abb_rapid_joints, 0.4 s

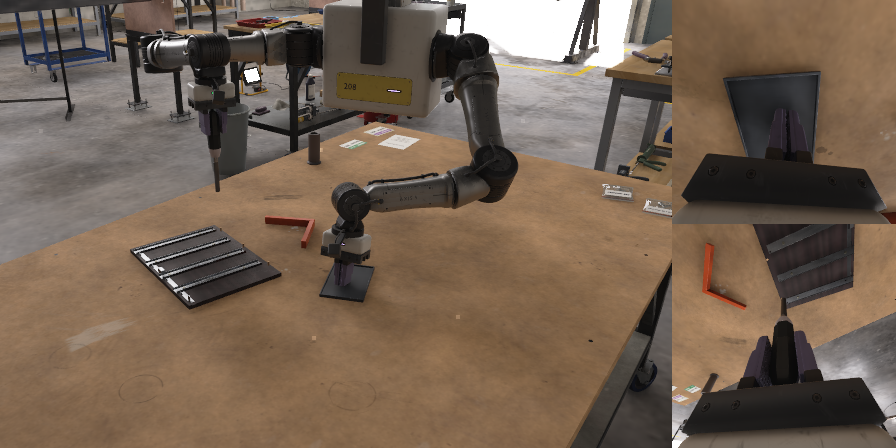R joints 86 55 -77 114 92 -101 9, 471 -266 292, 0 -1 -100, 77 -64 1, 27. L joints 56 23 -75 85 51 -81 53, 564 91 20, 18 -1 -98, -11 -99 -1, 2. Torso joints 318. Base. Camera 1666 468 705, -85 -31 -43, -35 94 2
T_ROB_R: MoveAbsJ [86.4,54.9,-77.2,114.0,92.1,-100.5,8.9], vmax, fine, tool0;
T_ROB_R: g_MoveTo 27.4;
T_ROB_L: MoveAbsJ [56.1,23.3,-75.5,84.6,51.1,-81.1,52.8], vmax, fine, tool0;
T_ROB_L: g_MoveTo 1.8;
Set_torso [318.1];
Set_base [0.0,0.0,0.0];

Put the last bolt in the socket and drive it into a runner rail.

T_ROB_R: MoveAbsJ [82.7,51.4,-75.4,117.6,87.6,-91.1,15.4], vmax, fine, tool0;
T_ROB_R: g_MoveTo 0.2;
T_ROB_L: MoveAbsJ [57.5,23.0,-71.3,85.3,56.8,-87.3,58.2], vmax, fine, tool0;
T_ROB_L: g_MoveTo 0.0;
